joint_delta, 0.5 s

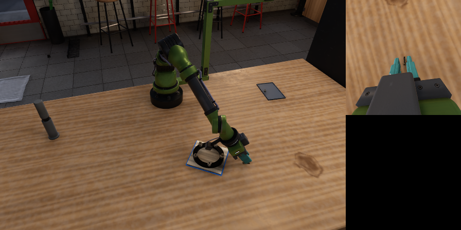R joints 10 48 26 89 12 44 -102, 498 187 40, 10 55 -83, 98 -18 1, 20. Camera 1023 -227 782, -74 19 -65, 26 96 -2

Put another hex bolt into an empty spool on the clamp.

R506529504498506479490500
